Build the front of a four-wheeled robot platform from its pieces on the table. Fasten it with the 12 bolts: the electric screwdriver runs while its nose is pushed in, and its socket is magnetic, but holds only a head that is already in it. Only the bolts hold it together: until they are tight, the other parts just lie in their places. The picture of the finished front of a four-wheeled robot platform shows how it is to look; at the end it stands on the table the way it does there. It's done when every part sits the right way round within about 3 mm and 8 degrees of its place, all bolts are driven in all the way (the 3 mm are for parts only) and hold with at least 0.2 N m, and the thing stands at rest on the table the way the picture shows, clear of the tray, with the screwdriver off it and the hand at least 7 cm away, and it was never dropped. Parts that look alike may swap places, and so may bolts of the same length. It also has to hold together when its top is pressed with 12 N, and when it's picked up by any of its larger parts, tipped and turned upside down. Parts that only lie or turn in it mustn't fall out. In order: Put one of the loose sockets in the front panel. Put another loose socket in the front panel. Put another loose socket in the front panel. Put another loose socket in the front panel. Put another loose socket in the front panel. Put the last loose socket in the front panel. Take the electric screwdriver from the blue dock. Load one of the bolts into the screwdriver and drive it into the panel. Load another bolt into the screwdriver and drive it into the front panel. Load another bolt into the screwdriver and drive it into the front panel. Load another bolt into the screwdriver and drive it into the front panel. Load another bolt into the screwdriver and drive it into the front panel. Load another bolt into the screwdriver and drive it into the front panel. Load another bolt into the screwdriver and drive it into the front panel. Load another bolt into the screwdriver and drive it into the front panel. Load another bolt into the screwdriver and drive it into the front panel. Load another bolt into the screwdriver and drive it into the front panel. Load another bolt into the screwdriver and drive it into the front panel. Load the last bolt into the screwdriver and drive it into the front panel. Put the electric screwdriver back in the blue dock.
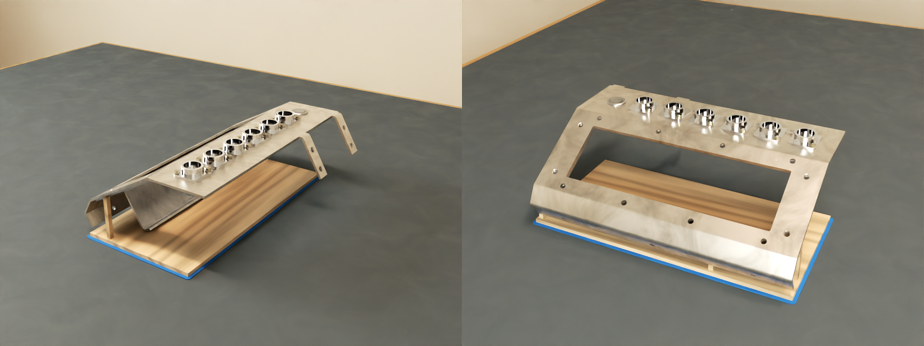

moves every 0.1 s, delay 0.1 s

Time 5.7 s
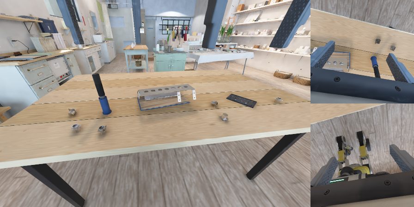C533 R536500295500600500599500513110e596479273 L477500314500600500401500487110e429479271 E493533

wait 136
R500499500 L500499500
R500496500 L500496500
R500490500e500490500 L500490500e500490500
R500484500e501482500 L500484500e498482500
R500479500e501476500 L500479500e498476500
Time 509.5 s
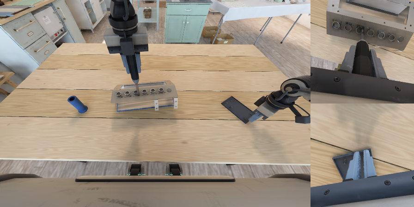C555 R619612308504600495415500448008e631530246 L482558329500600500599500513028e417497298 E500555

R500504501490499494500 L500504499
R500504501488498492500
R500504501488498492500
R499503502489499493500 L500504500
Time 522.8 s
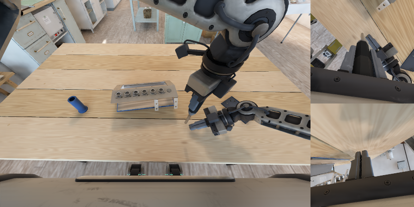C555 R540612297419558493509500400002e626546253 L533566296500600500578500563028e464490299 E500555

R486500500 L500512500
L500509500
L499506500
hold
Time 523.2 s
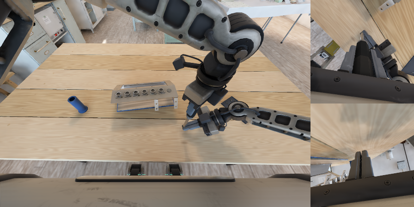C555 R534612297419558492509500400002e625549255 L533572297500600500577500564028e466493300 E500555

hold
hold
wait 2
R500499499
hold
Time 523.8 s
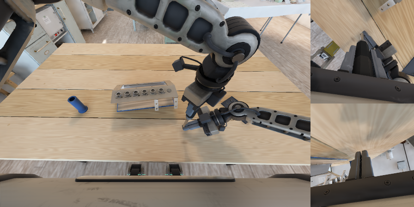C555 R534612297419558492509500400002e625549255 L533573297500600500577500564028e466493300 E500555

R500500500
hold
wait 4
L500502500
L499504500
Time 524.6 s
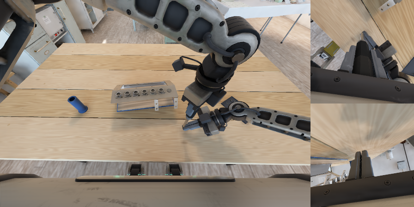C555 R534612297419558492509500400002e625549255 L533573297500600500577500564028e466493300 E500555

L499504500
L500503500500499500500
L500502500
L500502501
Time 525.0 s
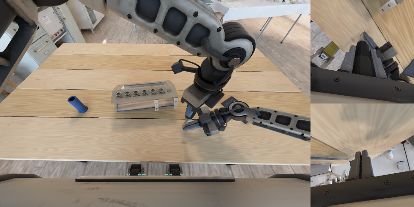C555 R534612297419558492509500400002e625549255 L533575297500600500576500564028e466494300 E500555

L499501500
hold
L500500499
L501500500
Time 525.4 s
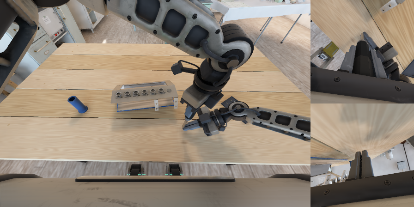C555 R534612297419558492509500400002e625549255 L533575297500600500576500565028e466494300 E500555

hold
hold
R500499500500500501500 L500501500
hold
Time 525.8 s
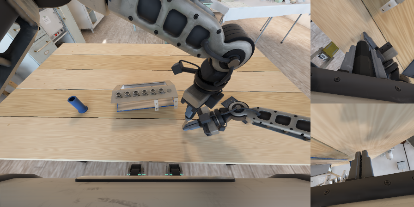C555 R534612297419558492509500400002e625549255 L533575297500600500576500565028e466494300 E500555

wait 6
L500500500
L500499500
L501498500
hold
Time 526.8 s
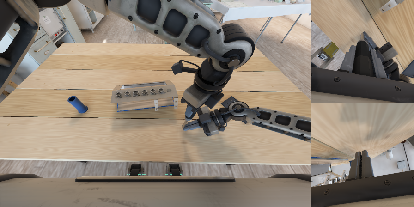C555 R534612297418557492509500400002e625549255 L533575297500600500576500565028e466494300 E500555

L501500500
L500501500
hold
L499501500
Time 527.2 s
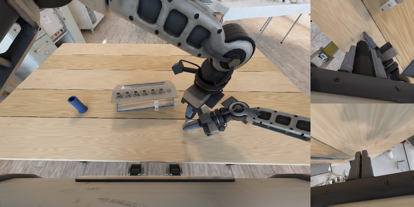C555 R534612297419558492509500400002e625549255 L533575297500600500576500564028e466494300 E500555

hold
hold
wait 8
L500501500500501500500
L500501500500506500500
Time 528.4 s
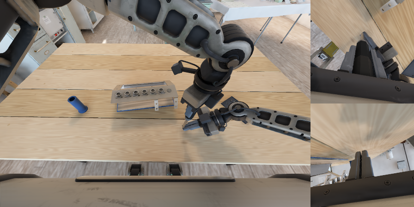C555 R534612297419558492509500400002e625549255 L533575297500600500577500564028e466494300 E500555

L500500500500512500500
L500500500500515500500
L500500500500515500500
L500501500500515500500
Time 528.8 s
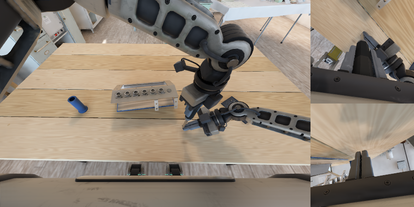C555 R534612297419558492509500400002e625549255 L533575297500600500586500550028e466495301 E500555

L500501500500515500500
L500500500500515500500
L500500500500515500500
L500500500500515500500
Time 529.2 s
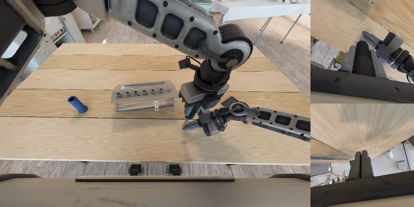C555 R534612297419557492509500400002e625549255 L533576297500600500596500527028e465497302 E500555

L500499500500515500500
L500499500500515500500
L500500499500515500500
L500499500500515501500
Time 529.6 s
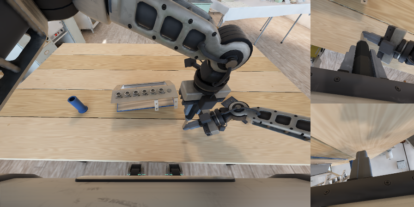C555 R534612297418557492510500400000e625549255 L533576297500600500600500507028e465498302 E500555

L500499500500514500500
L500499500500509500500
hold
hold
